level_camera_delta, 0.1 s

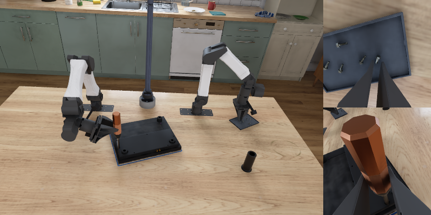R -163 680 784, 93 38 2, 2 0 -100, 31. L 497 829 1066, -1 100 0, -100 -1 -3, 11. Camera 850, 3 58 81, 100 -5 0

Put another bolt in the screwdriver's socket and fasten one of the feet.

R500501500500500500490 L500503500
